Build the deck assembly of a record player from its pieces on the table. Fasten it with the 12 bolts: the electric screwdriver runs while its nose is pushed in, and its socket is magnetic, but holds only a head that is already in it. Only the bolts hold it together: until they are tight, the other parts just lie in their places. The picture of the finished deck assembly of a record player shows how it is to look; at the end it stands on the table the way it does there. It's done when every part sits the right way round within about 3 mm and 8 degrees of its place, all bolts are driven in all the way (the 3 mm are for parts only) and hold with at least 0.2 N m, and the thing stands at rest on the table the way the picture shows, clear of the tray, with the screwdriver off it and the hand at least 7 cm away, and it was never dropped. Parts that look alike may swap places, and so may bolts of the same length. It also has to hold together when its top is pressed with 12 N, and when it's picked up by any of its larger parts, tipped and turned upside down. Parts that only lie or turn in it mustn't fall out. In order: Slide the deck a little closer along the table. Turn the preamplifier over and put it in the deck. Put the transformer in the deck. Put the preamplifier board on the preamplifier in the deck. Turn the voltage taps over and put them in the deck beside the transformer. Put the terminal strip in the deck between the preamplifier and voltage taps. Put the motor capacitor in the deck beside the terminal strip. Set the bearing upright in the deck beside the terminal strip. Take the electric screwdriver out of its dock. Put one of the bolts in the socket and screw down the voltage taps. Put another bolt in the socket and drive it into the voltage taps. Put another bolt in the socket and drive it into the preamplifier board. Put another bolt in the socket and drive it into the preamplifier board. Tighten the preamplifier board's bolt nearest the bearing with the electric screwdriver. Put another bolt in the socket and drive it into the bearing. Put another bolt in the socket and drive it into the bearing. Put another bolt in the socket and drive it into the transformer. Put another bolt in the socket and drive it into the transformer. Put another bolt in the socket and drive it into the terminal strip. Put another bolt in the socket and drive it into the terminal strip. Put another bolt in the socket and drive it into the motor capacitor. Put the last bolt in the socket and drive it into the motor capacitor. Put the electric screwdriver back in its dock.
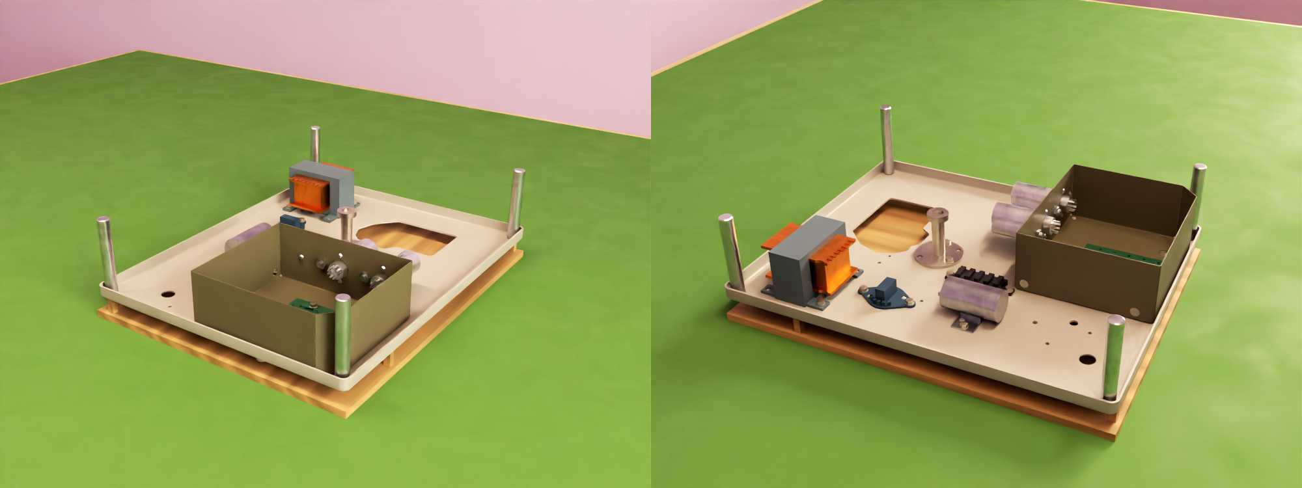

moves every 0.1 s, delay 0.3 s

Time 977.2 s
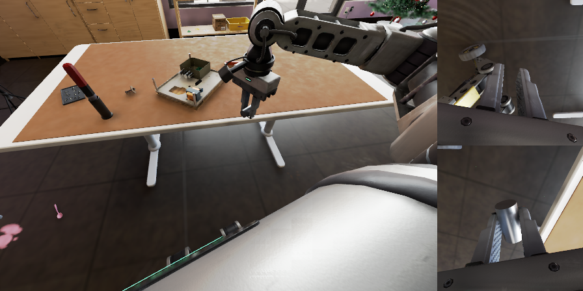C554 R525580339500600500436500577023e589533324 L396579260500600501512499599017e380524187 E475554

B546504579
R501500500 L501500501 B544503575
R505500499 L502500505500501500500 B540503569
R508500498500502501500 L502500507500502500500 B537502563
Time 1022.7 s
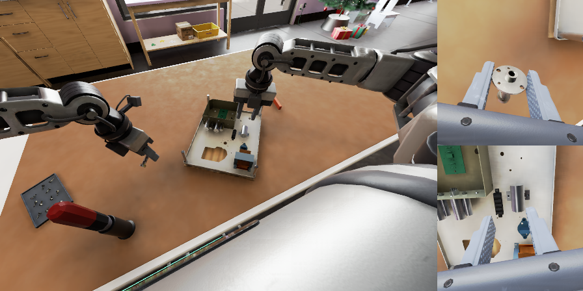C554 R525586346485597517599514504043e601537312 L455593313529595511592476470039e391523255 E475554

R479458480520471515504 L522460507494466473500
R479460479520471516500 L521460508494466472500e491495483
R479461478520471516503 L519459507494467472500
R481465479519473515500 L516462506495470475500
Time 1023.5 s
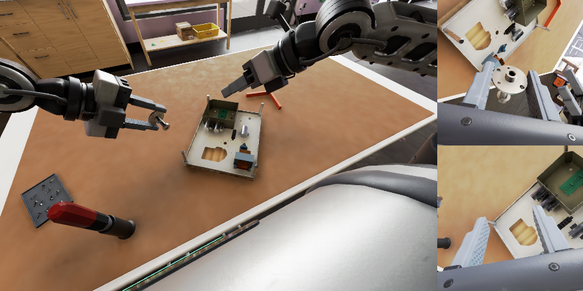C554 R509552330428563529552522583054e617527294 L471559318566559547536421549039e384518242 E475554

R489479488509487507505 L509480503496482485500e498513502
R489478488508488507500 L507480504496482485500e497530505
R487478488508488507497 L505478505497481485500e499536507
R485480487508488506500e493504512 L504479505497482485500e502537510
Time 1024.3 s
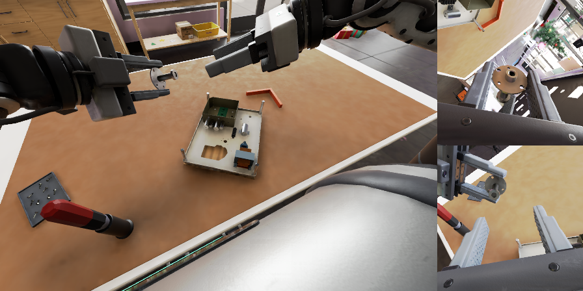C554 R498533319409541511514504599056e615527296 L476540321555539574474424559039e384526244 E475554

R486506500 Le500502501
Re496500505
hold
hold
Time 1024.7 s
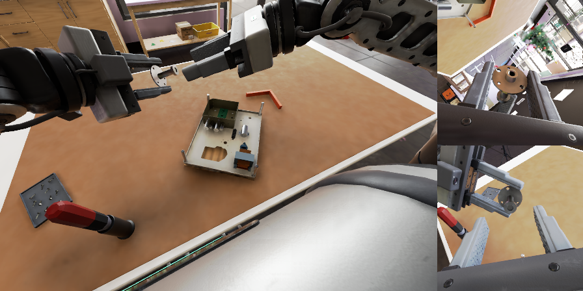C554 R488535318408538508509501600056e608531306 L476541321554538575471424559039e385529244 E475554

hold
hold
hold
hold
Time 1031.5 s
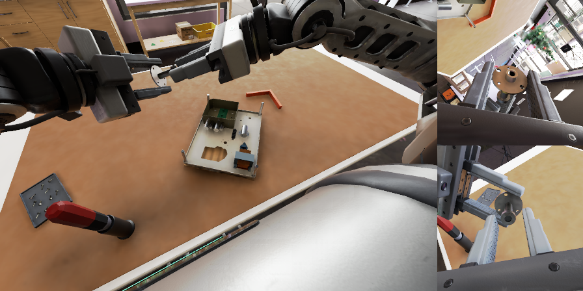C554 R483537319408538508509501600031e603532311 L476541321554538575471425559039e385528244 E475554

hold
hold
hold
L500500500
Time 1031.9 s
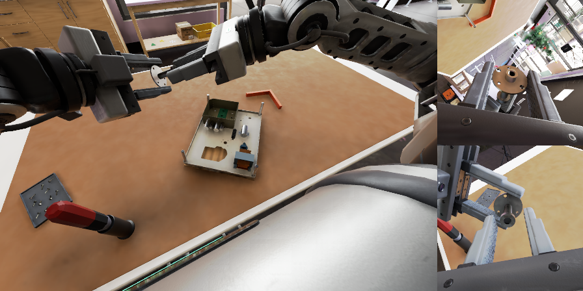C554 R482538319408538508509501600017e603532311 L476541321554538575471425559039e385528244 E475554

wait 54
L500500500500500500514
L500500500500500500513
hold
hold
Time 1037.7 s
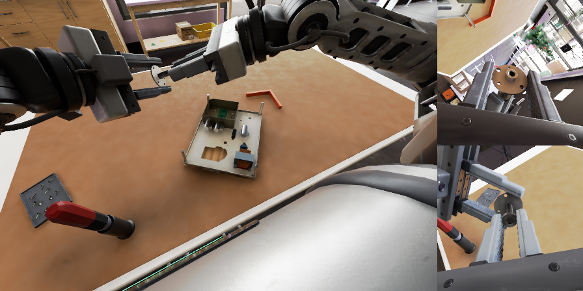C554 R482538319408538508509501600017e603532311 L476540321554538575471425559053e385528244 E475554

R502500500 L499499498
R511501500503496498500 L493495491e495504490
R519504500506490496500 L487492483e492506481
R517513501511483494500 L485492479499500501500e491506477
R511523503514477492500e498507501 L484493479498500502500
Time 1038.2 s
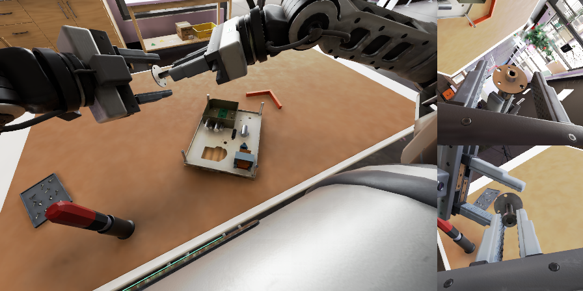C554 R484537319408539507507499600017e605532310 L475539320554538575471425559052e384528242 E475554

R509530505517473490500 L479501478495500504500
R510535506519470488500 L469513476490500507500
R512535507522468488500 L462520476486500510500
R514537508522467488500 L459527478483500511500
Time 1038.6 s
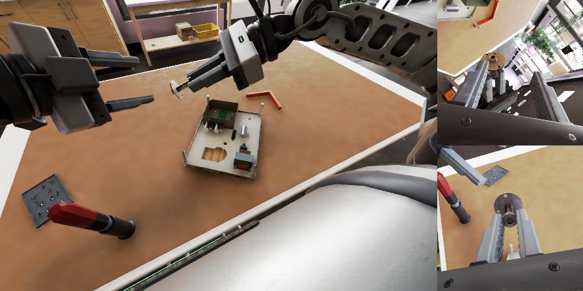C554 R490547320414550487475482595017e605535309 L467538311553543574473426562052e379529231 E475554

R516538510521467488500 L459530479482500512500
R516538509521467487500 L457530478482500512500
R516537509522467487500 L457529476483500513500
R515537512522467487500 L458530475482500513500
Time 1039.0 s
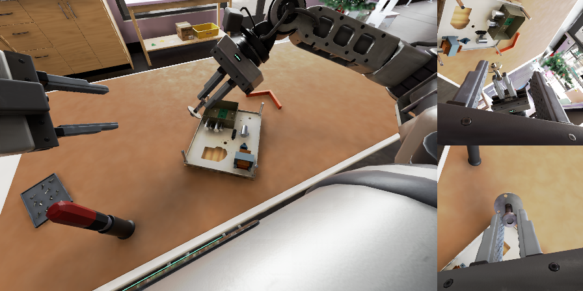C554 R496562324436570469431465564017e597540315 L451548301544565562484438577052e377527217 E475554

R515537514521468487500 L458530475482500513500
R516536515521468488500e484500509 L458529475482500512500
R517534515522467488500 L458528475482500512500
R517534517522467488500 L458527476482500513500
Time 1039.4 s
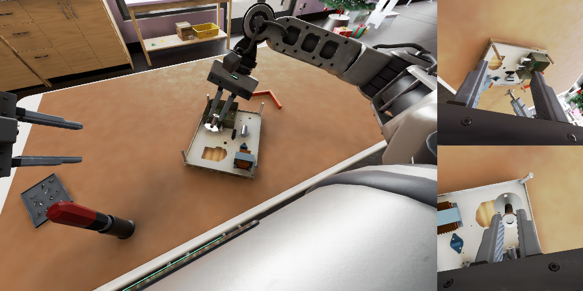C554 R503580329471591472404471505017e588542321 L430562289528587539495460592052e377527209 E475554

R513533515519471489500 L458527478483500513500
R509531511514478491500 L458527478483500513500
R505528506509486494500 L462523480485500512500
R502525503505493497500 L469516484488499509500
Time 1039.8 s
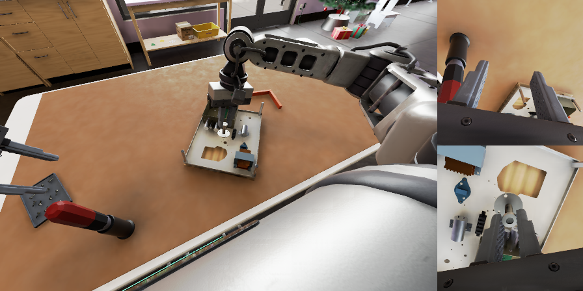C554 R509592335493599490408490461017e583543323 L415572281514597519500481598052e377528206 E475554

R501517501502497499500 L480509489492499506500
R500508500 L491504495
hold
hold
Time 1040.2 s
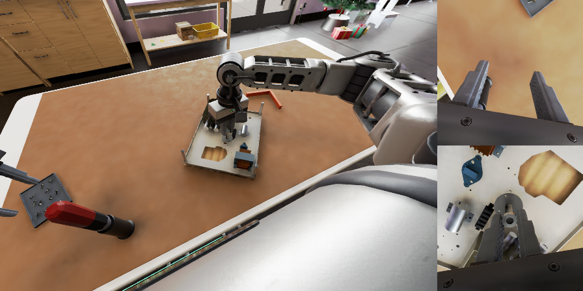C554 R511603337500600499415500448017e581546323 L402579274501600501501499600052e377529205 E475554

hold
hold
hold
hold
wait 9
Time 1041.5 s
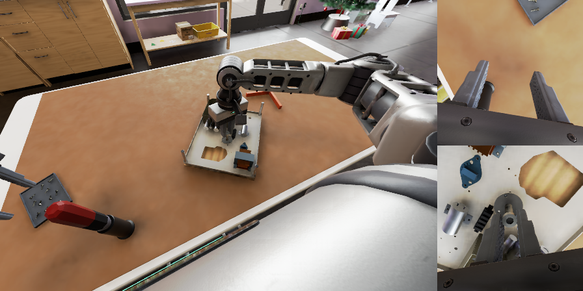C554 R511603337500600499415499448017e581546323 L401580274500600500501500600052e377529206 E475554

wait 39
R500500500501500500500
R498501499504499498500
R497501498507499496500
R496501498508499495500
R497502499508500495500
R497502499507500496500
R497502498507499496500
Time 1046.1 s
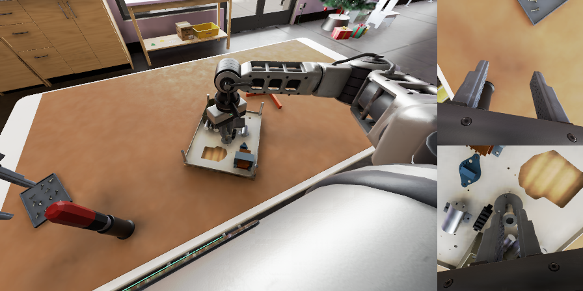C554 R510604337504600506415506447017e579546324 L401580274500600500500500600052e377529206 E475554

R498502498505499497500
R499503499503500498500
R500503500
R500503500
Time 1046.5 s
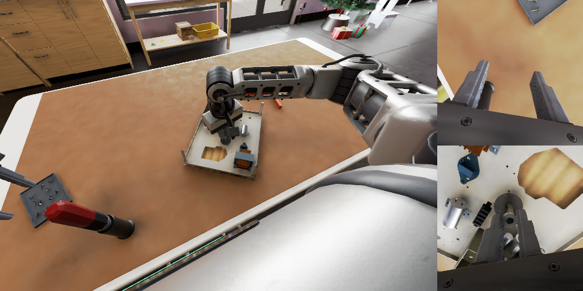C554 R508604336510598516416517448017e575547325 L401580274500600500500500600052e377529206 E475554

R499502499
R498503499
hold
R498503500
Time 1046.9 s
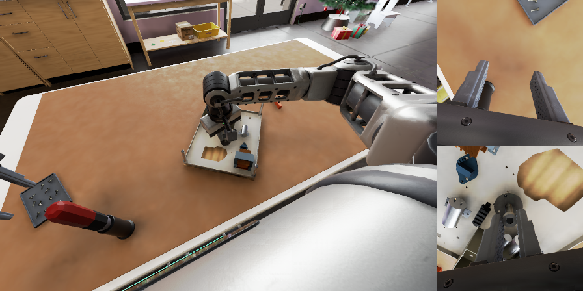C554 R508605336511598518416519448017e574547325 L401579274500600501501499600052e377529206 E475554

R499503501499500502500
R500503501497500504500
R502503501496500506500
R503503501496500507500
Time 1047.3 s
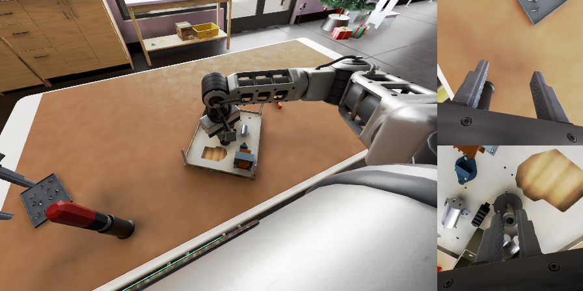C554 R508606336511598518416519448017e574548325 L401580274500600501501499600052e377529206 E475554

R503502502495500507500
R502501502495500507500
R502501502496500507500
R502501502497500507500
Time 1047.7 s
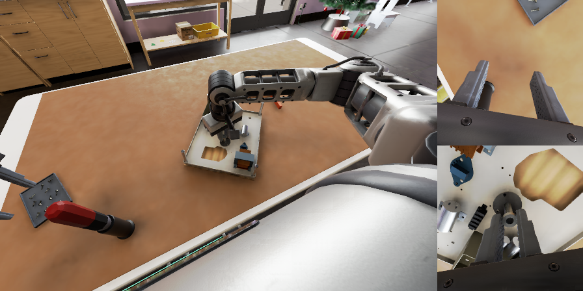C554 R508606336502599513415509448017e580547323 L401580274500600500501500600052e377529206 E475554

R502502502498500505500
R501503501
R501503500
R500503500500500499500
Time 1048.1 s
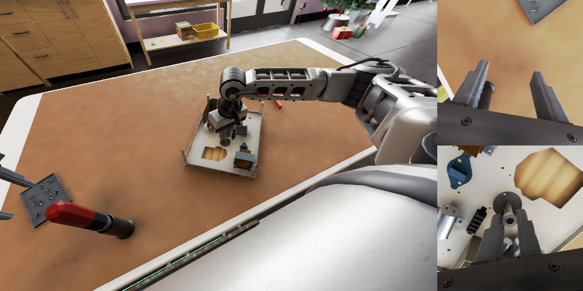C554 R509607337492599506415497447017e585547321 L401579274500600500501500600052e377529206 E475554

hold
hold
hold
hold
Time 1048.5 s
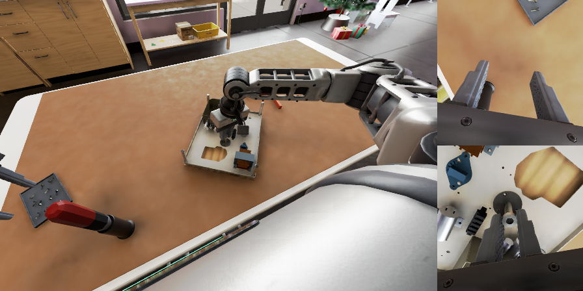C554 R509607337492599506415496447017e585547321 L401579274500600501501499600052e377529206 E475554

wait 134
R500503499500500500515
R500503499500500500510
hold
hold
R501495500
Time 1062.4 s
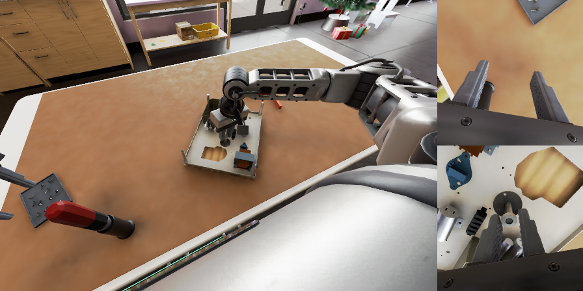C554 R509608337492599506415496447031e585548321 L401580274500600500501500600052e377529206 E475554

R502485500
R507476500500500499500
R515473500499500498500
R525473499498500498500
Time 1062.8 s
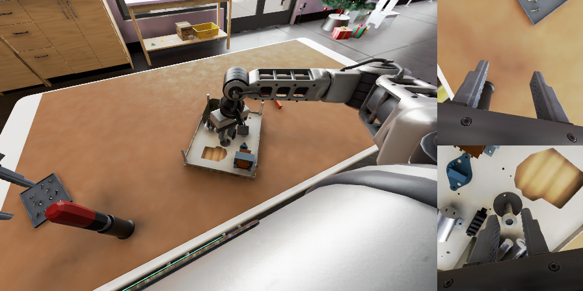C554 R510605337492599506415496447027e585547321 L401579274500600500501500600052e377529206 E475554

R535472499497500497500
R541471499497500497500
R542471500497500496500
R538475501497500496500
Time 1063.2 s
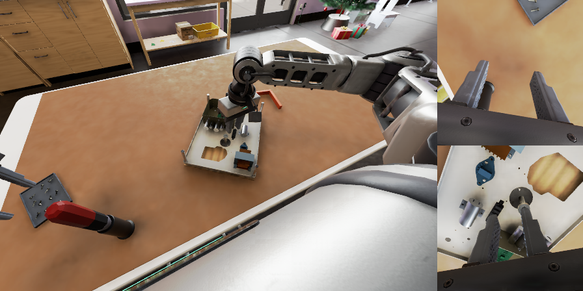C554 R520593336495600504415497448027e593540318 L401579274500600500501500600052e377529206 E475554

R530480501498500497500
R520487501
R509494501
R502499500
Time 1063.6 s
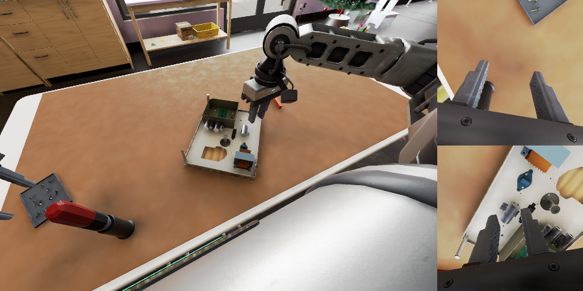C554 R535583336499600500415499448027e603534311 L401579274500600500501500600052e377529206 E475554

hold
hold
hold
hold
hold
